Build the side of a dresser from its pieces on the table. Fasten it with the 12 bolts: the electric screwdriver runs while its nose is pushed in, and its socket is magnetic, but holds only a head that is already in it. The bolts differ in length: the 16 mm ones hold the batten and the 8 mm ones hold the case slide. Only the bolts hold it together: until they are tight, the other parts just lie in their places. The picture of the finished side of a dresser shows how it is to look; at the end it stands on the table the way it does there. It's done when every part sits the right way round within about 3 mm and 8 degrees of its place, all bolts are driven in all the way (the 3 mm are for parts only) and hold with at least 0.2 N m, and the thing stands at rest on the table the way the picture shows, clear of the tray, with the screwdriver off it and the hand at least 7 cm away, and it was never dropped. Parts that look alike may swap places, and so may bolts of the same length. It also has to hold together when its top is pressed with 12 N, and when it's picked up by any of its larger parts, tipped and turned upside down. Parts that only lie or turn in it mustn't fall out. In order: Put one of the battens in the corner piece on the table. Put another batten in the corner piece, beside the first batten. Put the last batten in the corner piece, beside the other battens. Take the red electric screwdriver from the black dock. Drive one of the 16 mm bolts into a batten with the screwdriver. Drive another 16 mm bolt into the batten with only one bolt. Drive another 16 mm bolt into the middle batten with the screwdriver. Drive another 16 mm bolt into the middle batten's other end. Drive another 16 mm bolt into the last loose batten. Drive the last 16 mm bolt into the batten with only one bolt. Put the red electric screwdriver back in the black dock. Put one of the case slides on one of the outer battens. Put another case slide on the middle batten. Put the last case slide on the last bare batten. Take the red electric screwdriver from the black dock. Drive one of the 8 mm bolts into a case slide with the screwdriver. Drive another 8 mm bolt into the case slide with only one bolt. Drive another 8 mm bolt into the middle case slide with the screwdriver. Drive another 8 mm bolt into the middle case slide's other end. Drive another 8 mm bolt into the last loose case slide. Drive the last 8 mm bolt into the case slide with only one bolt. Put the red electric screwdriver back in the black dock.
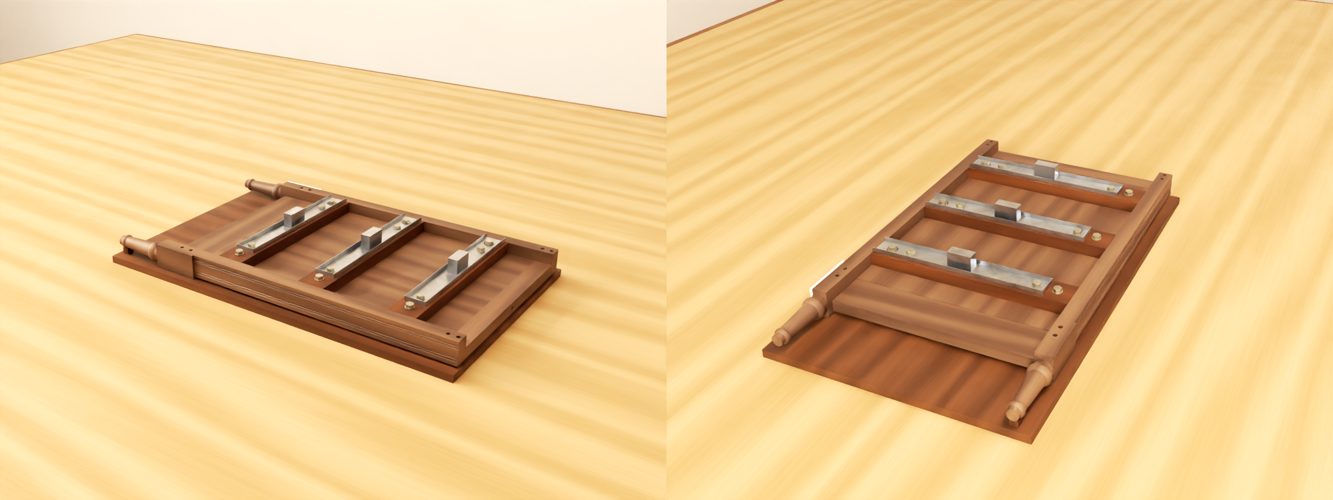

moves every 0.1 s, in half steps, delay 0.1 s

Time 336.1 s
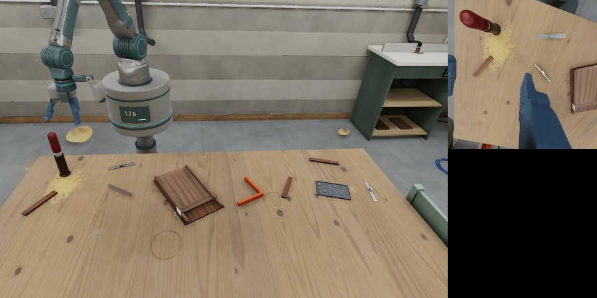C534 R357649500500600500600500509090e375514563

R502498502
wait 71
E504510
E513536
E525568
E534594
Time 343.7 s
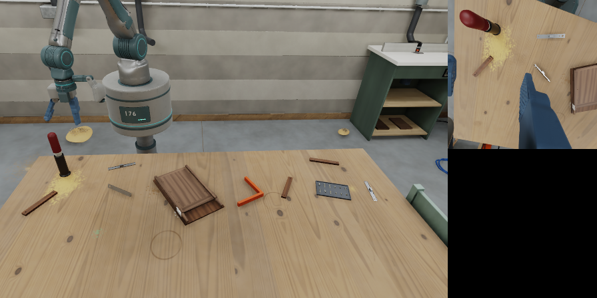C534 R357649500500600500600500509090e375514563

E536600
E530584
E519553
hold
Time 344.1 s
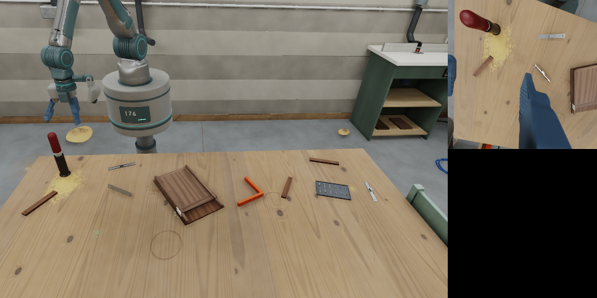C534 R357649500500600500600500509090e375514563

hold
hold
hold
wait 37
R505494506
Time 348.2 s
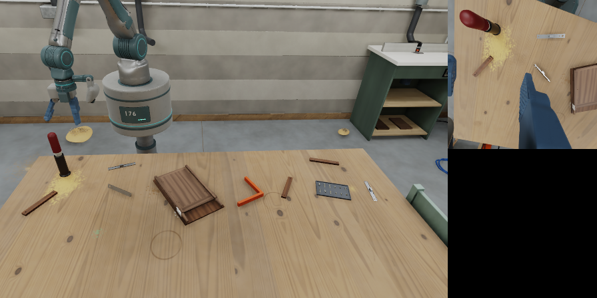C534 R357649500500600500600500509090e375514563

R517486517500498500500
R530478527500490498500
R537472534500476496500
R540472537501462494500
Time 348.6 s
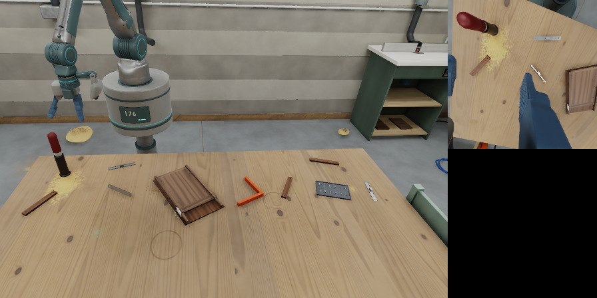C534 R362645505502600500599498517090e377511568

R542468540501452494500
R545466542504448493500
R547464546505444491500
R550464548506442492500
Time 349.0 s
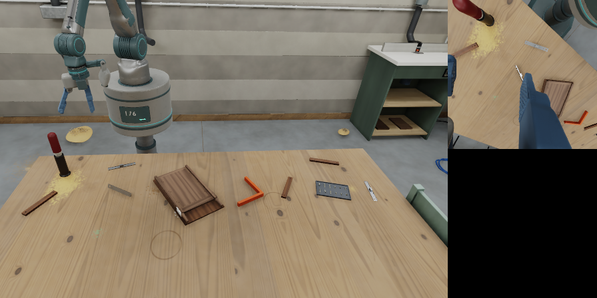C534 R371639513506600503585494552090e381507577

R550464549507442492500
R550462550508444493500
R551462551508444494500
R552460551508444493500
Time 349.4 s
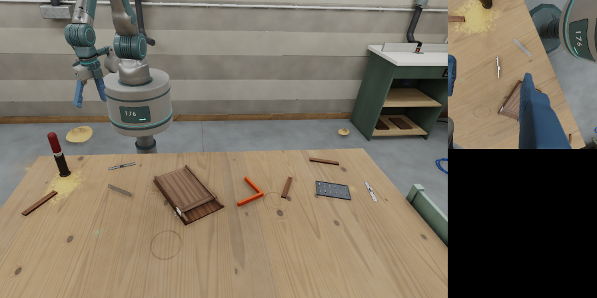C534 R380632522507599509561488578090e385504584

R551460550508444494500
R550460550510444497500
R550460551510442498500
R551462551510442497500
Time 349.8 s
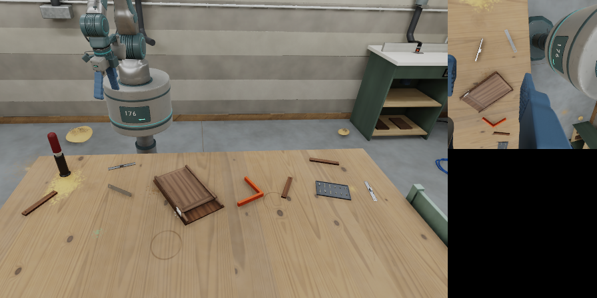C534 R392623534503598518518482597090e389502597

R550464552510444498500
R548464552510444499500
R547462551510444500500
R546460552510444501500
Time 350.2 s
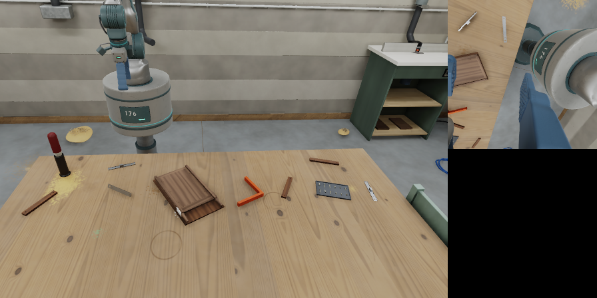C534 R403616544494597524477476594090e390501606

R548460550510444502500
R550462549509444503500
R550462548509444504500
R546462547509444505500
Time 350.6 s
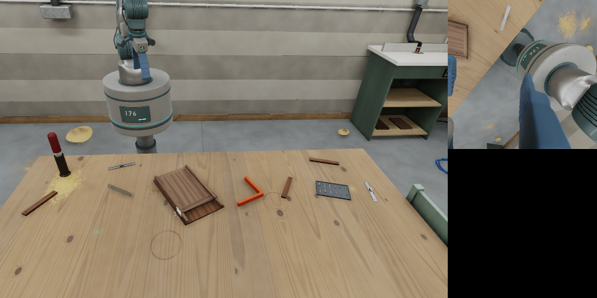C534 R413608554481595524442469576090e388501612

R548460546508444506500
R548460545507444507500
R549460545505444506500
R549460544506444505500
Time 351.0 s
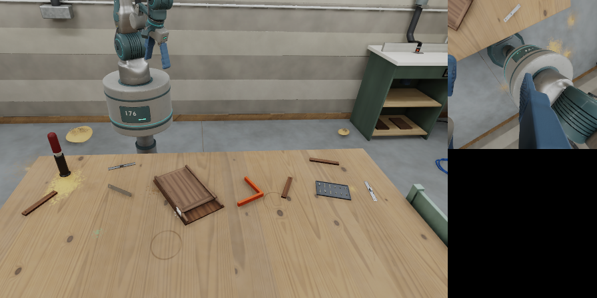C534 R423600564467593517419463545090e385501615

R552460545506444506500
R551462544504444509500
R551460545502444508500
R551460546501444508500
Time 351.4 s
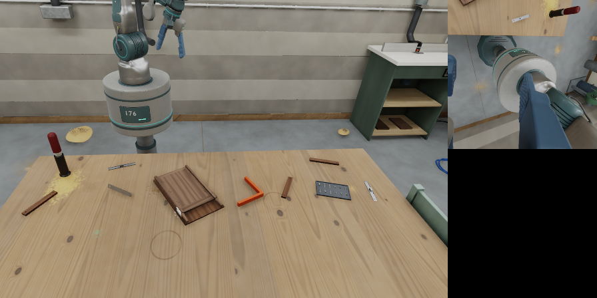C534 R432593572457590505410457512090e384501614

R550460544501444508500
R551462543500444508500
R551462543499444508500
R551462543498444508500
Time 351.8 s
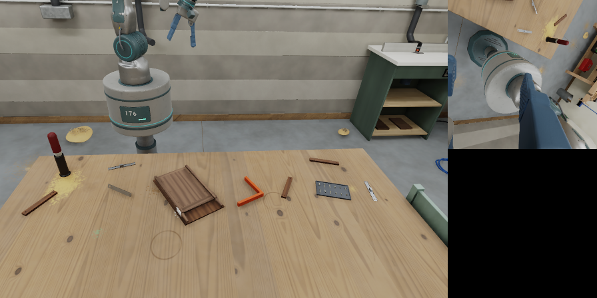C534 R444584582454587483418451471090e386501612

R552462544497444508500
R553462543497444505500
R551462543497444505500
R551462542494444505500
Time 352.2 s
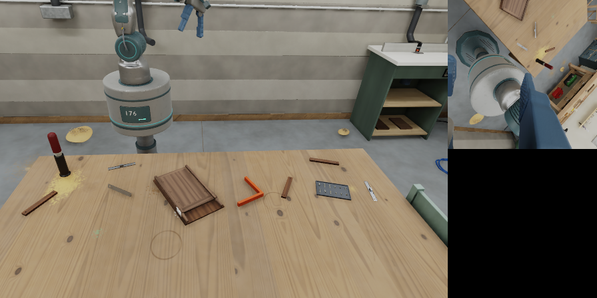C534 R456577590461584463439446442090e389501611

R549462541493444504500
R549464542493444504500
R548466542492444503500
R548466542492444502500
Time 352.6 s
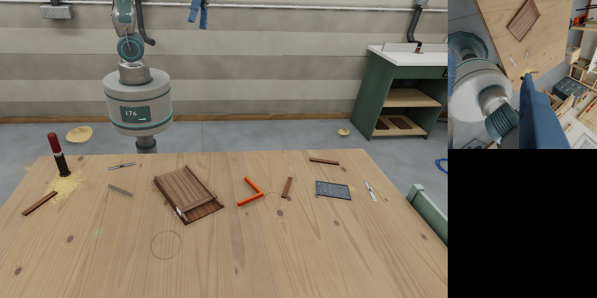C534 R466569599477580445469440426090e392501612

R547468541494444502500
R547468538494446502500
R545468534494452499500
R539468533494464499500
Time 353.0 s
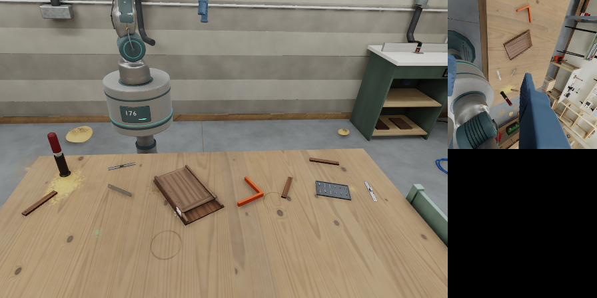C534 R476564606497577437497436423090e391501612

R530470530498480498500
R523478525500490498500
R509488513
hold
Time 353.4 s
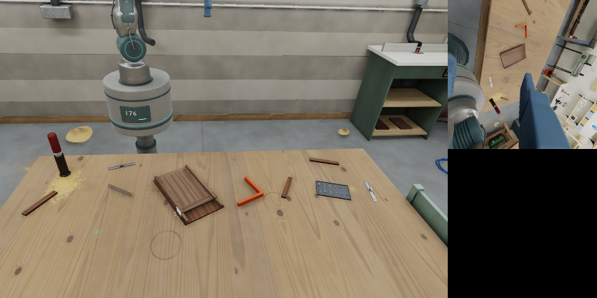C534 R482558612506576435508435424090e393501614

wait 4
R498498500
hold
hold
hold
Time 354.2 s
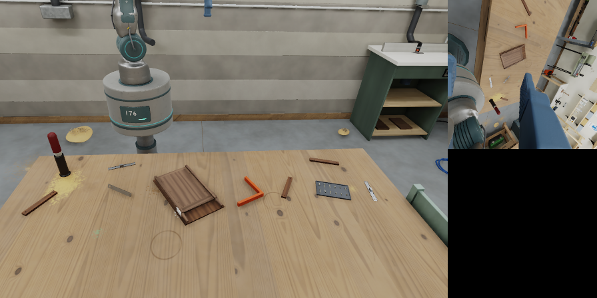C534 R482558612507576435507435424090e393501614

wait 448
R498500500
R498506500e504510502
R498516500e502520502
R496526500e502530500
R496534500e502536500
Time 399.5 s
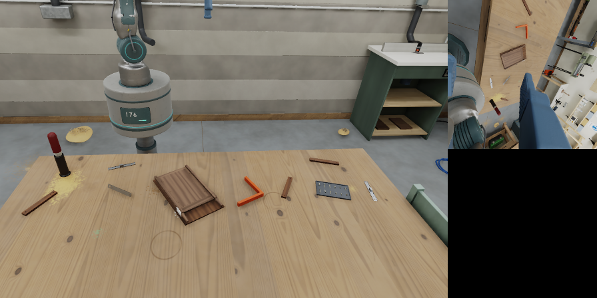C534 R482561612506576435507435424090e393503614

R496542500e502544500
R498548500e502552500
R498556500e502560500
R498562500e502568500
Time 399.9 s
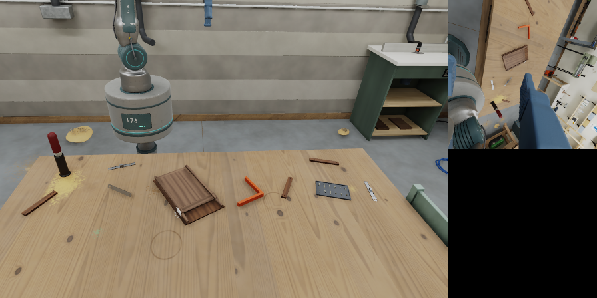C534 R482571612506576435507435424090e393511614

R496566502e502580500
R496570502e500592500
R496574500e500604500
R498576500500500500500e498618500
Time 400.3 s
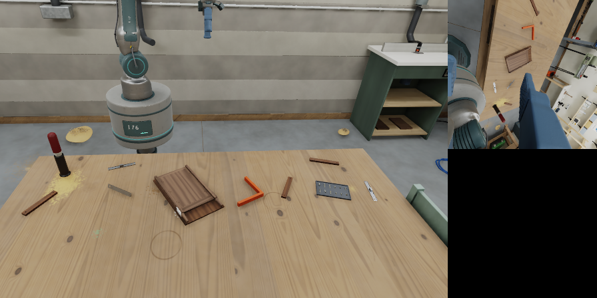C534 R482588612506576435507435424090e394524614

R498576500e496630498
R498574500e494642497
R498572500e492654495
R498570500e490664495
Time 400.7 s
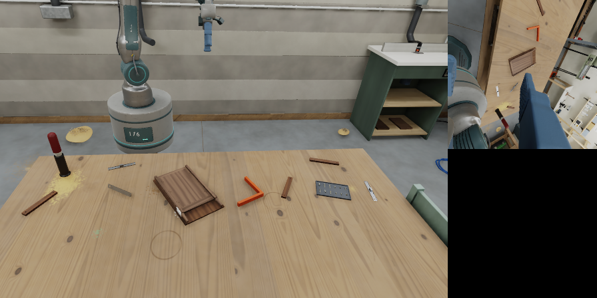C534 R482604612506576435507435424090e395534614

R498566500e488670495
R498562500e487676493
R498556500e485678492
R498548502e485678492
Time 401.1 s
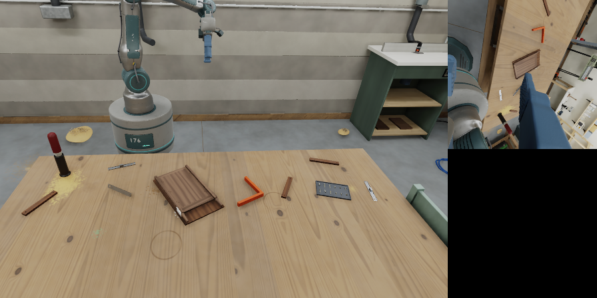C534 R482618612507576435507435424090e396544615

R498540502e483672492
R498532500e483664492
R498524500e485652492
R498514500e485638492
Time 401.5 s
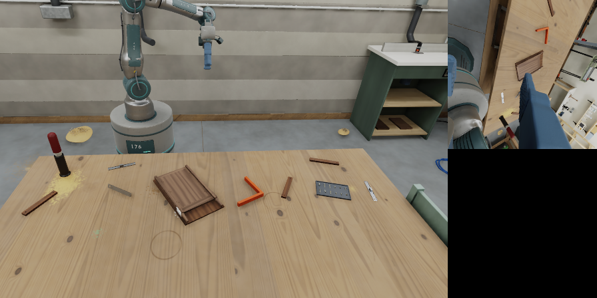C534 R482625612507576435507435424090e395551615

Re488618495
Re490598495
Re494578497
Re496558498
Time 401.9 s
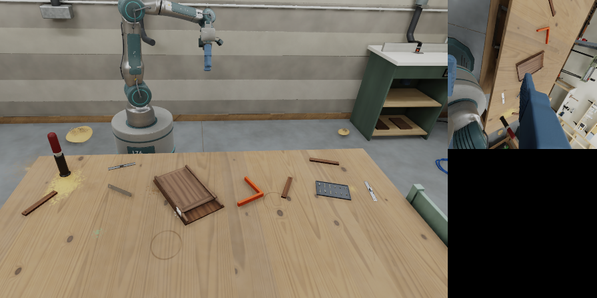C534 R482626612506576436507435424090e394564614

Re498538500
hold
hold
hold
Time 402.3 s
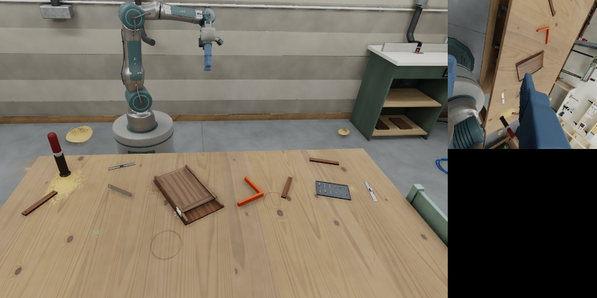C534 R482626612506576435507435424090e393569614

hold
hold
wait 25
R498500498
R501508488
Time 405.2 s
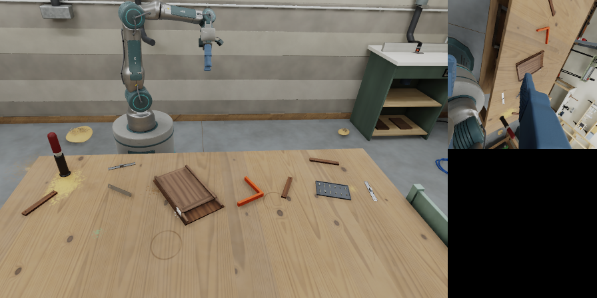C534 R482626612506576435507435424090e393568614

R509516473498504498460
R516528455497514492460
R521536444493526483460
R526546429491534478500
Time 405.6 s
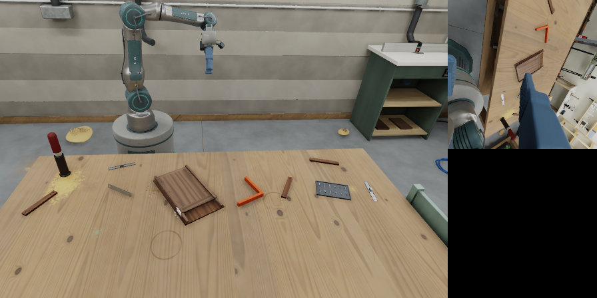C534 R485631605504575434500434425078e396569614

R530552420490536472478
R530556412488536473500
R530554411488536471500
R530554410488536472500
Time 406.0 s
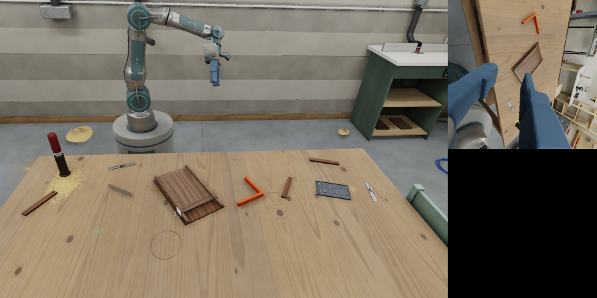C534 R490641591500570429472431433040e403569615

R531554410488534472500
R531556413486532473500
R530556416486532473500
R529556419487530473500
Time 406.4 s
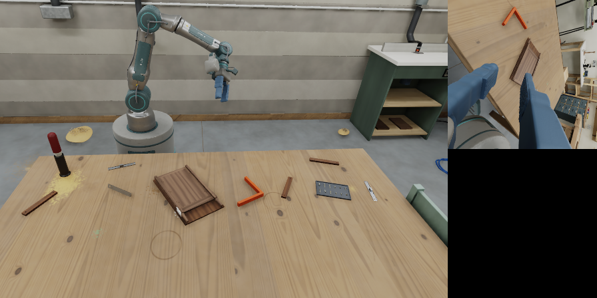C534 R498654570492564423441435452040e420573613

R529558419487530473500
R531556420485528474500
R533554418486528475500
R535554418487528475500
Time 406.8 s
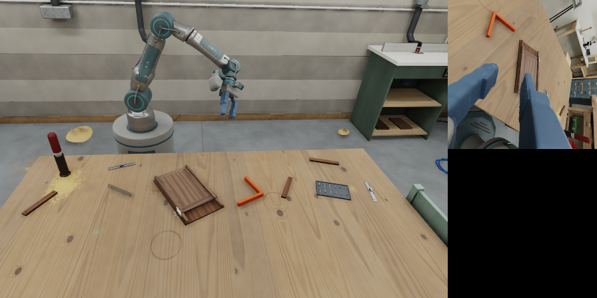C534 R505667552486558420421444473040e436580608

R535554415485528476500
R536554413483526474500
R535552415483526473500
R532552415484524474500
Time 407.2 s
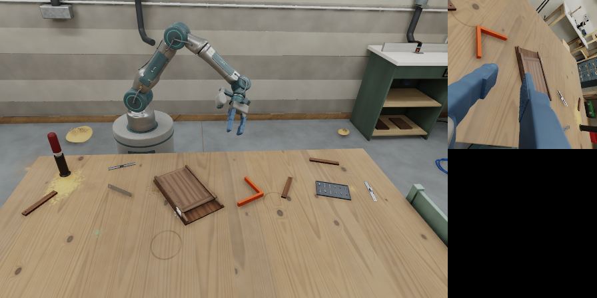C534 R511677536480554418411456493040e448588602

R531552416485524475500
R530554416484524474500
R532554418482524474500
R533552418482522474500
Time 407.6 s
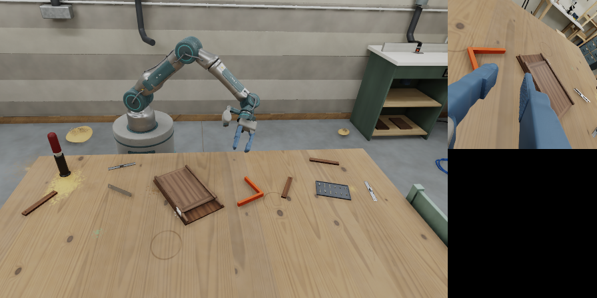C534 R519691516472549417405475518040e464606589

R532552418482522475500
R529548424483520477500
R526542432485518479500
R521532447489510486500
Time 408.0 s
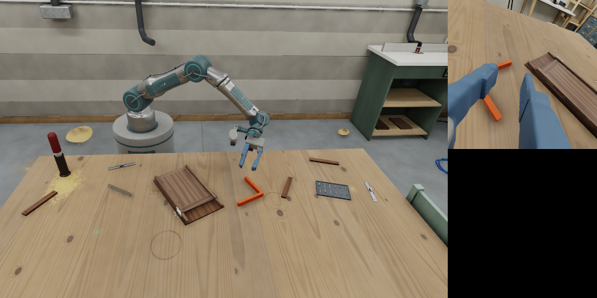C534 R526702499466544417407494535040e473624580

R516524462496504493500
R507510480
R502502493
R501496502497498499500
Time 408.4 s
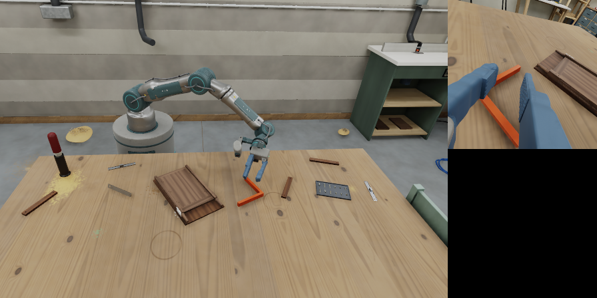C534 R528707492464544417408499539040e475630576

hold
hold
hold
hold
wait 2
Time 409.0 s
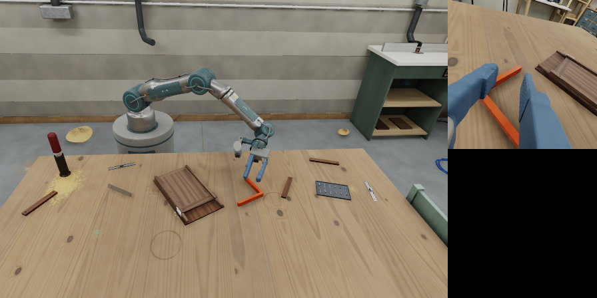C534 R529707492465543417408500539040e476630577

B500501500
B499509500
B498523500
B497538500
B497550500
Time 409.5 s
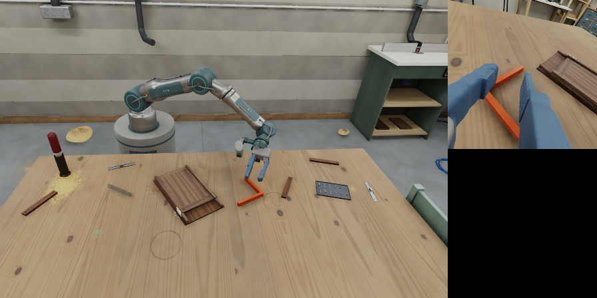C534 R532706493465543417408500538040e480630577

B496557500
B496559500
B496557500
B497550500
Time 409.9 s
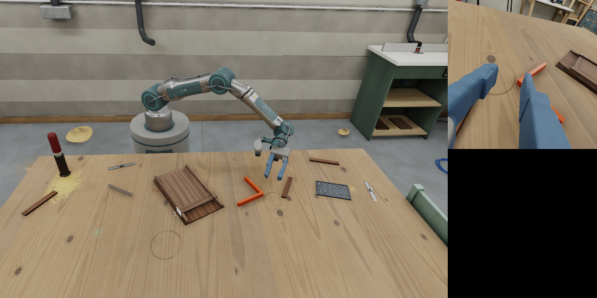C534 R555707496465543417408500538040e502630581

B497538500
B498523500
hold
hold
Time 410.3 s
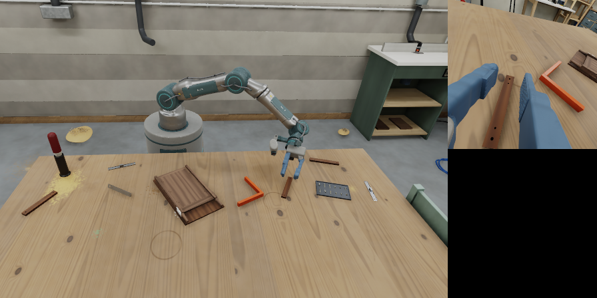C534 R572707499465543417408500539040e518630584

hold
hold
hold
hold
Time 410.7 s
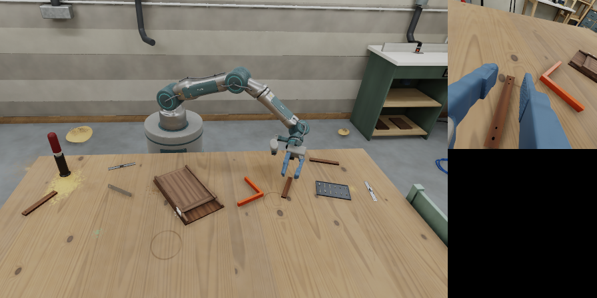C534 R572707499465543417408500539040e518630584

hold
hold
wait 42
R498506501500500500494
R499526498
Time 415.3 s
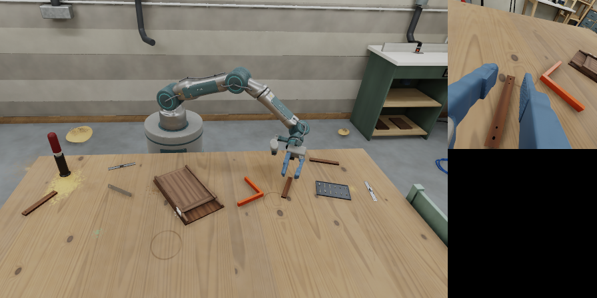C534 R572707499465543417408500539040e519630583

R500542496
R500544496
R501534497
R499524498
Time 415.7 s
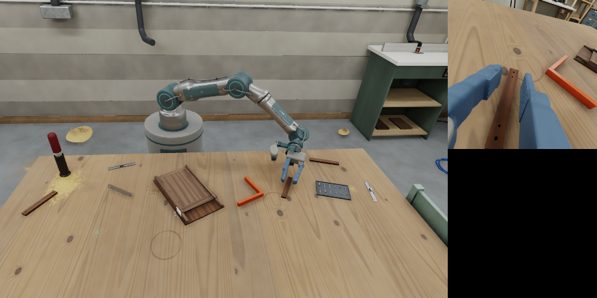C534 R572715498465543417408499539034e520636582

R499516498499498498500
R498512496
R497510499
R497508499
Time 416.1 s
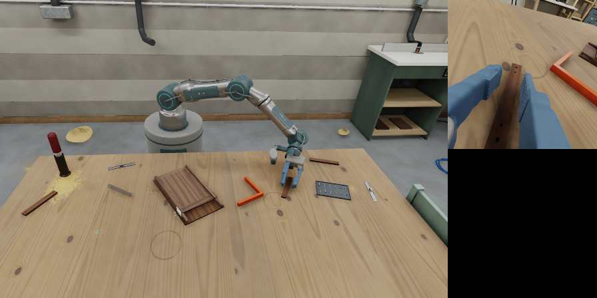C534 R572720497466543416408500538034e521639581

hold
R498500501
hold
hold
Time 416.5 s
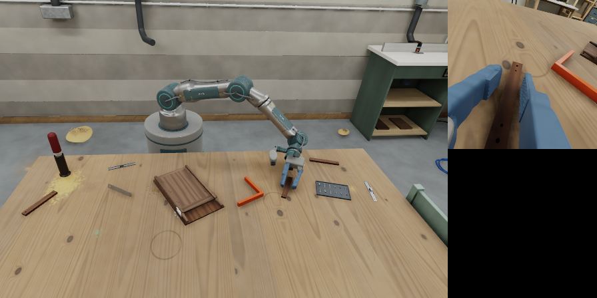C534 R572721497466543416407500538034e521640581

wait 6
R498498501
R498500501
R498502501
hold
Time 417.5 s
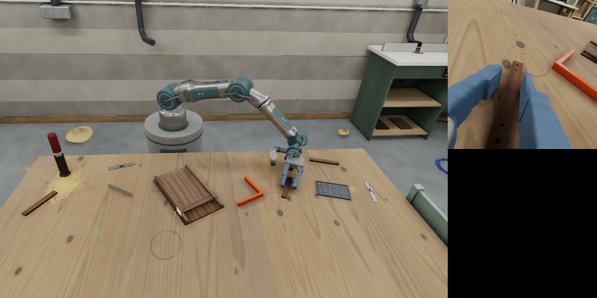C534 R572721497466543416407500538034e521640581

R496500502
R496500502
R496500502
R499500503
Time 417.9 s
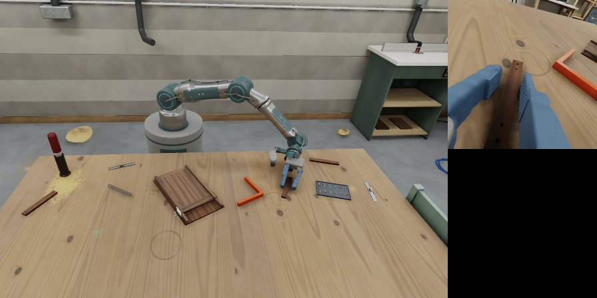C534 R572722497466543416407500538034e522641581

R499502503
R498496501
hold
hold
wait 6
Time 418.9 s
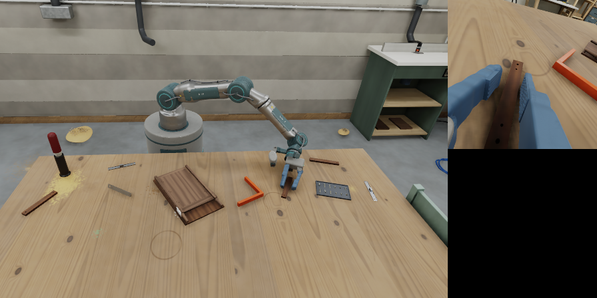C534 R572722496466543416407500538034e522641581

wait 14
R499498503500500500491
R499496503
hold
R499494503500500500486
hold
R498496501
